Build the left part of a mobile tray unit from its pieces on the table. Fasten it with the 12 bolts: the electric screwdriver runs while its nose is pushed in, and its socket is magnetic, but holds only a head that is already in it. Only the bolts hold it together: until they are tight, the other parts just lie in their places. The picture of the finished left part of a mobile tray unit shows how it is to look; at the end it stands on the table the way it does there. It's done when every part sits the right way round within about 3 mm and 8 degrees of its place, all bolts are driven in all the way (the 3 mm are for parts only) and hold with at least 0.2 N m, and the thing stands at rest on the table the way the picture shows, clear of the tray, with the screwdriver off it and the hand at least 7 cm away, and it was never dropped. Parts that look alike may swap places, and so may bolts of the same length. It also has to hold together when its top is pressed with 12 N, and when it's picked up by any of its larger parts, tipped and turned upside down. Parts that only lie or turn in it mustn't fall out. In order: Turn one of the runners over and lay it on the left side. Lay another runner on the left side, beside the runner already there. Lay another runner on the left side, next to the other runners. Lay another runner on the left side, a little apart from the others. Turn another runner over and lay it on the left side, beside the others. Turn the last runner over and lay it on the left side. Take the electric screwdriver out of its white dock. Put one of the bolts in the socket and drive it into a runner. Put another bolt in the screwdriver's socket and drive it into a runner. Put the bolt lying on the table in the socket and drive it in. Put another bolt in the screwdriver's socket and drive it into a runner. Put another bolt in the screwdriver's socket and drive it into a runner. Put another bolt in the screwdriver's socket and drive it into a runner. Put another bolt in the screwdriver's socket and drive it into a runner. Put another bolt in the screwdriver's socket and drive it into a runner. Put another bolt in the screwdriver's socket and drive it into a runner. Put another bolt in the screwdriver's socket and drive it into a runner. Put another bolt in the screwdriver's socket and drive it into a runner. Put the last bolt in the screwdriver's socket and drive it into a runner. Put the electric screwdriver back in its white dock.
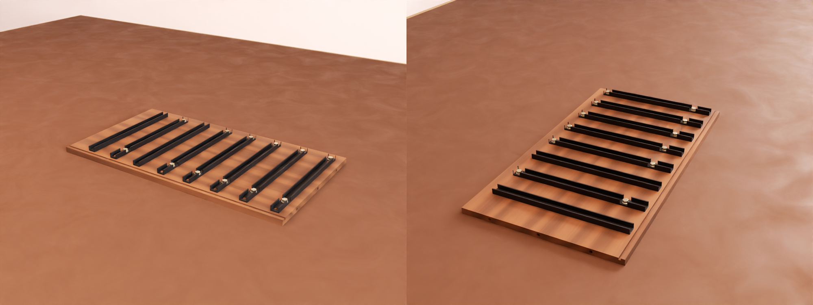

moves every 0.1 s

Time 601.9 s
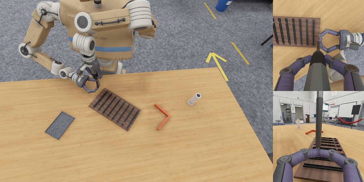C560 R465697360591506460459501409000t500493630i500505630e353680414 L464660360503600505410501544023t500519645i500480646e515577374

R500497500
hold
R501498501
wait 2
Rt500504497
hold
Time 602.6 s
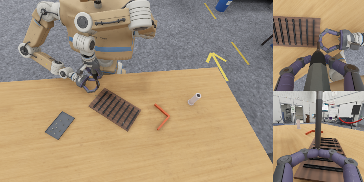C560 R465696359591506460459501409000t500493630i500505630e353679414 L464660360503600505410501544023t500519645i500480646e515577374

hold
R501498501
R501497501
R501496501
hold
hold
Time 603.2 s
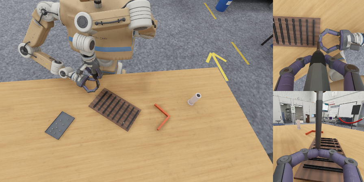C560 R465696359591506460459501409000t500493630i500506631e352679414 L464660360503600505410501544023t500519645i500480646e515577374

hold
hold
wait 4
R501499500500496500500
R502499500500492500500
R502499500500496500500
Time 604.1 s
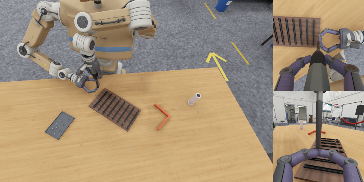C560 R465696359594505465465501406000t500493630i500506631e352678412 L464660360503600505410501544023t500519645i500480646e515577374

R502498502500504500500
R501498503500510500500
R501498502500511500500
R501498500500505501500i500494496
R501498499500496501500
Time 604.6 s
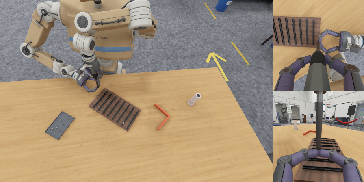C560 R465695360589506456456501410000t500493630i500506631e353681416 L464660360503600505410501544023t500519645i500480646e515577374

R501498499500494500500
R501498500
R501500502500499500500
R501503502e500498497
R501507501t500503498
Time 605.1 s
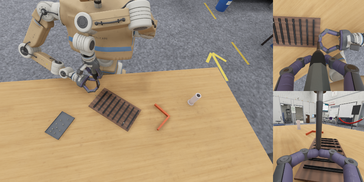C560 R465696359591505460460501408000t500493630i500506631e353679414 L464660360503600505410501544023t500519645i500480646e515577374

R501509501
R501506501
Rt500503499
hold
hold
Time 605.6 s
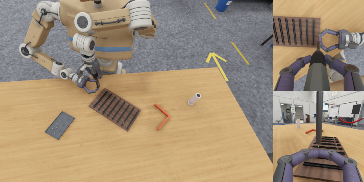C560 R465699359591506460460501409000t500495629i500505630e353680414 L464660360503600505410501544023t500519645i500480646e515577374

Ri500495497
hold
hold
hold
hold
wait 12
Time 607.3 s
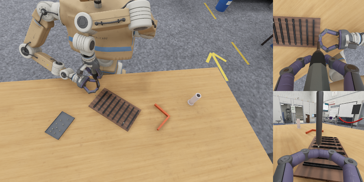C560 R465699359591506460460501409000t500495629i500505630e353680414 L464660360503600505410501544023t500519645i500480646e515577374

hold
hold
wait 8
Rt500501499i500497498
Rt500496500i500503499
Rt500492501i500508500
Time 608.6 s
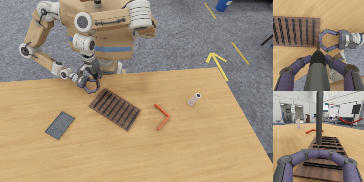C560 R465699359591506460460501409000t500494629i500505630e353680414 L464660360503600505410501544023t500519645i500480646e515577374

Rt500491502i500509501
Rt500495501
Rt500498500
Lt500478490
hold
hold
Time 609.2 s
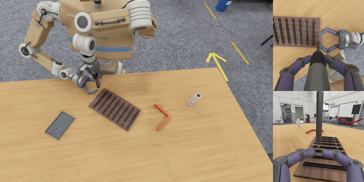C560 R465699359591506460460501409011t500486630i500514631e353680414 L464660360503600505410501544023t500519645i500480646e515577374

hold
hold
hold
R496499504499500501500 L505495497500497500500
R488499507498499501500 L510492492500492500500
R482498507492498507500 L520495482499487500500
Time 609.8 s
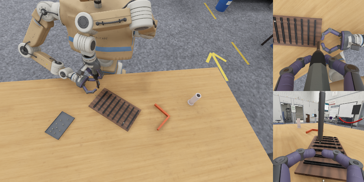C560 R463699361591506460460500408011t500486630i500514631e351679415 L466659358503600505408501539023t500519645i500480646e517577374

R481497504483496515500 L530502471500484500500
R482495501476495521500 L536507464500481500500
R482494499473493524500 L535509463500480500500
R483493500471493525500 L534510464500480499500
R484494501471493525500 L534510463499481499500
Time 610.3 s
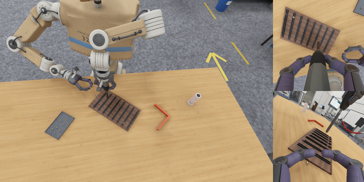C560 R453697361590521463477450416011t500486630i500514631e342668414 L483663341501600506400501507023t500519645i500480646e528581368

R483495501472492525500 L536510462499481499500
R482495499472490524500e487476494 L535509462499481500500
R483495499473487523500 L535507462499481500500
R483494499473485524500 L536506460500480500500
R483495499474484524500 L535506461500481499500
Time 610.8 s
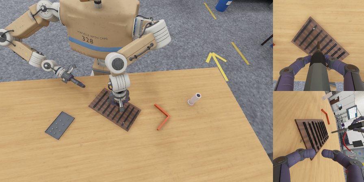C560 R443695360585538465519414453011t500486630i500514631e335657412 L502668321499600507404501472023t500519645i500480646e534588363

R482495500474484524500 L532508466499483499500
R482495501474484524500 L524509475499486499500
R483495501474483524500 L517509484499490500500
R483495501475481523500 L511509491499493500500
R482494501477478523500 L510510493499493500500
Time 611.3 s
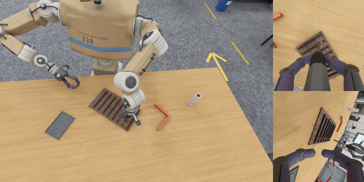C560 R434694360577555467560421508011t500486630i500514631e332647411 L514674309499600507413502451023t500519645i500480646e533596359

R482494500478477522500 L508510494499494500500
R483494499479476522500 L506511495500495500500
R484495499479476521500 L504507498500496500500
R484496499480475521500
R484497500481474521500e502484489 L501498502
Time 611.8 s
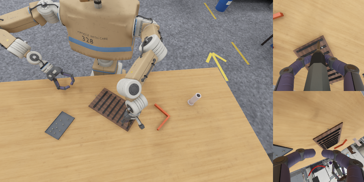C560 R424692359567569473567460563011t500486630i500514631e331639408 L517679306498600507417502444023t500519645i500480646e533600357

R484497501481472521500
R483498501482472520500
R482500501483471519500
R482500500484470519500
R481500500484470519500
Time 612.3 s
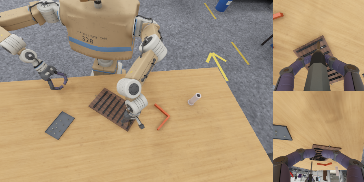C560 R414693359554582478530506595011t500486630i500514631e332632404 L517679306498600506417502444023t500519645i500480646e533600357

R482499501486470518500
R483499500487469517500
R484500500488467517500e506488488
R485501500490466516500
R484501499492465516500
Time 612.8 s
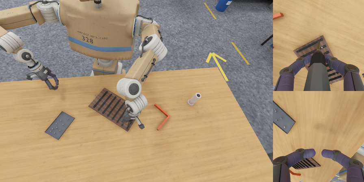C560 R404694358539591484469529590011t500486630i500514631e334627400 L517679306498600506417502444023t500519645i500480646e533599357

R485501500492465515500e509486486
R485501500492466515500e508480488 Le497503500
R484501500492465515500e509478489
R482502500495464514500e510479489
R482499498497463512500e511478489
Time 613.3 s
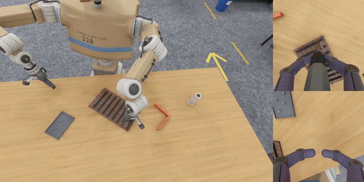C560 R394695357523597491416524548011t500486630i500514631e338617395 L517679306498600506417502444023t500519645i500480646e533600357

R482500499499463511500e513479488
R483500500500463511500e514481487
R484500501500464511500e515481488
R485500501500465511500
R487500500500472509500
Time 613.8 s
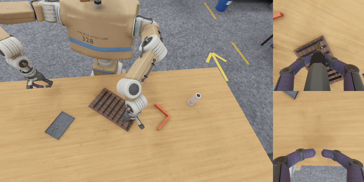C560 R385696356506600500401506485011t500486630i500514631e344608391 L517679306498600506417502444023t500519645i500480646e533600357

R491500500500479506500
R496500501500488503500
hold
hold
hold
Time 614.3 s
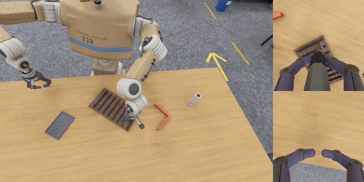C560 R382697355500600501406501465011t500486630i500514631e346607389 L517679306498600506417502444023t500519645i500480646e533600357

hold
hold
hold
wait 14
L501500502
L502503502
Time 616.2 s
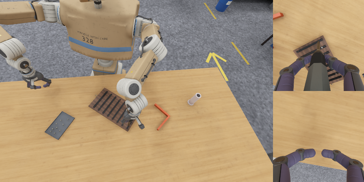C560 R382697355501600501406501465011t500486630i500514631e346607389 L517679306498600506417502444023t500519645i500480646e533600357

L502506501
L501504502
L501502503
hold
L501500503
